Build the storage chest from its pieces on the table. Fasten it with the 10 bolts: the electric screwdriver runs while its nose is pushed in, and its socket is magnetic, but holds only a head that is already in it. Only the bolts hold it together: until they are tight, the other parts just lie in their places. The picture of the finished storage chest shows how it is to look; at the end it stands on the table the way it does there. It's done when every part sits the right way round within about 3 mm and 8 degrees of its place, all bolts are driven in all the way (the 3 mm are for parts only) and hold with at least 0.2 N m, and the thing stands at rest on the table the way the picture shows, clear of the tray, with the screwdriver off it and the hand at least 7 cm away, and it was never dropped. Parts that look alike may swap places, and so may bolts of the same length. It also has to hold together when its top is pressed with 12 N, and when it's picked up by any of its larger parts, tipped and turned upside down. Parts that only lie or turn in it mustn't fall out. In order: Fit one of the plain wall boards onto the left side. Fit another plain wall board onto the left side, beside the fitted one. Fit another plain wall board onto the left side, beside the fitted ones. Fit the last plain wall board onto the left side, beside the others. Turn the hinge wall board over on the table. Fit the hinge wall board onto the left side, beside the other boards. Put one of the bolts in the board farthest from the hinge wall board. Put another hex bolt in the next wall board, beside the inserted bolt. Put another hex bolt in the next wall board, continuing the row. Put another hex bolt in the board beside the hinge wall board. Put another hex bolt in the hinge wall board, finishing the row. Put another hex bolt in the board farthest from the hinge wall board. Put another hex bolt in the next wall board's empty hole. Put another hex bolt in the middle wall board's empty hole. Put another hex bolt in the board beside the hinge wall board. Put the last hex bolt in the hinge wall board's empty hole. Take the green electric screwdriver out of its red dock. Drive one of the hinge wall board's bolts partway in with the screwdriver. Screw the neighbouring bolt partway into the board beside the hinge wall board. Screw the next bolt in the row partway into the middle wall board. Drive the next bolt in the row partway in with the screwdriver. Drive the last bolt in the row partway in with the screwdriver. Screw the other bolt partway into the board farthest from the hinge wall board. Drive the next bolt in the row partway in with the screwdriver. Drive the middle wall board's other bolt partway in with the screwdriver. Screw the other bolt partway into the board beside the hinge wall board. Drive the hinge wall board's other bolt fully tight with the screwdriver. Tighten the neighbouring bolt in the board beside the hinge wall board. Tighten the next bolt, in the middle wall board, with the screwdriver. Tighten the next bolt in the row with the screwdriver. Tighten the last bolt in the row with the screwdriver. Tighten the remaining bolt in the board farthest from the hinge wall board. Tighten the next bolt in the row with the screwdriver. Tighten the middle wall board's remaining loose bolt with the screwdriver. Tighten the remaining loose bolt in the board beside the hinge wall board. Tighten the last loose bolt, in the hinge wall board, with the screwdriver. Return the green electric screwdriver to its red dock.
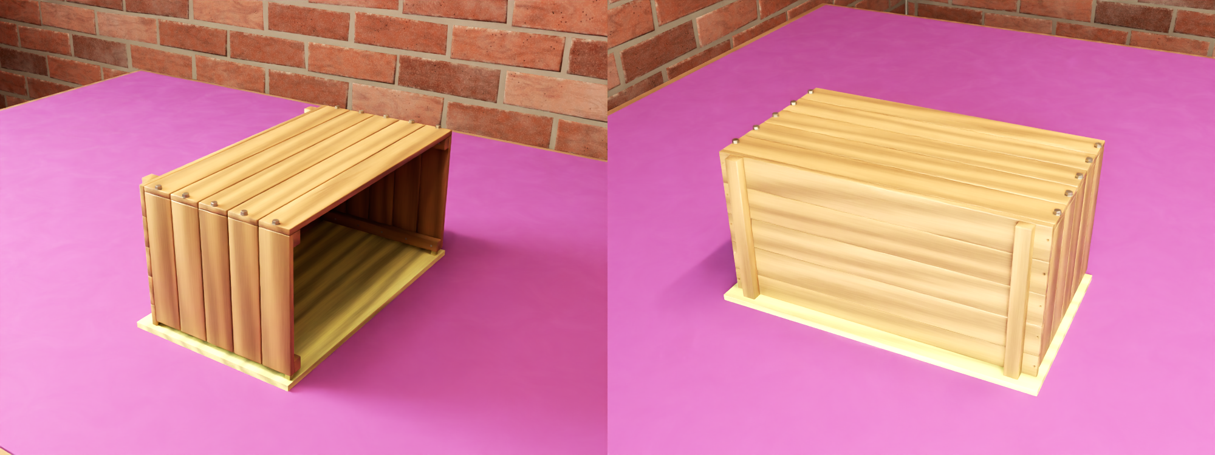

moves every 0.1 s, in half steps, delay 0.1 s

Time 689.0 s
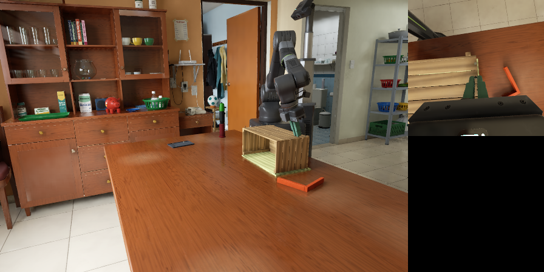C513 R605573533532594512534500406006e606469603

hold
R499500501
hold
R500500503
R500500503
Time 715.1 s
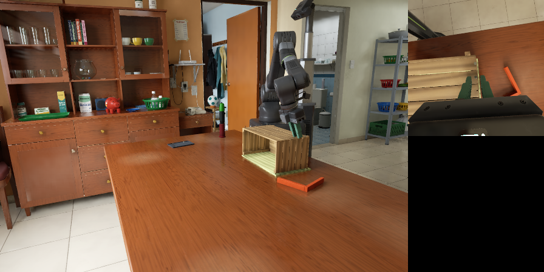C513 R605574533533594512534500406020e606469603

R499488501
R486482503501504501500
R467476504501508504500
R445476507504514507500
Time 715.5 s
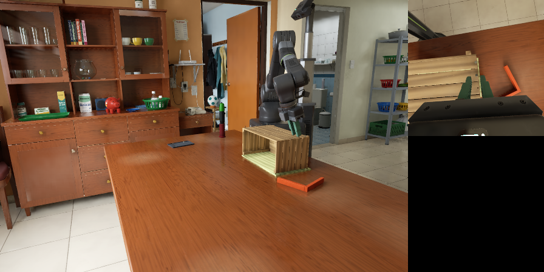C513 R600570533531594511530502405020e604468604

R425480510507522510500
R410486514507526513500
R404490520509528514500
R400492527509528514500
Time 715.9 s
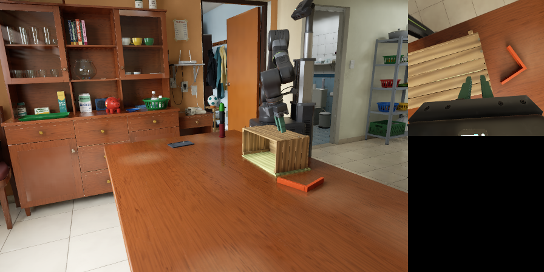C513 R583568536525596511512509401020e597467606

R398490531509528514500
R400490536509530514500
R403490538510530516500
R404490540510528516500
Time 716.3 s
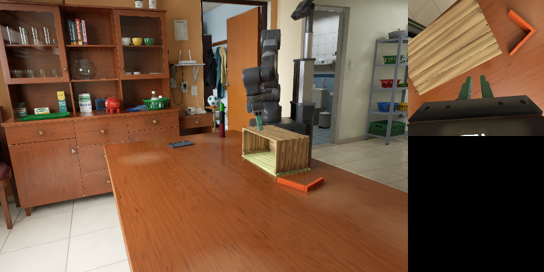C513 R560566543518597513488516402020e588466609

R405492541510528516500
R404494546510530516500
R405496550511530514500
R410496554511530514500
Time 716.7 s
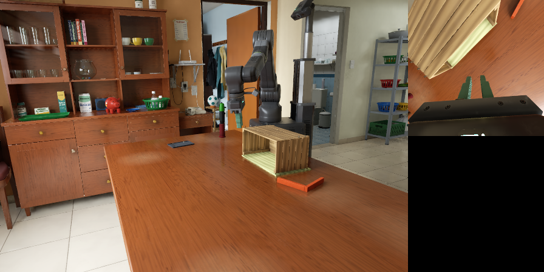C513 R539565553511598518465521409020e580466612

R414500555511530514500
R415502560511530514500
R415504562513530513500
R420506564514530514500
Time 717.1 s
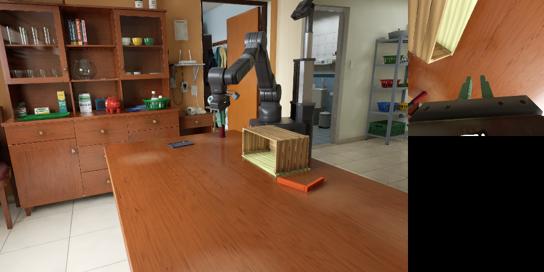C513 R519565566506597525442524422020e570468615

R424510568514530514500
R429512571514530514500
R431514572516528513500
R434516575516528513500
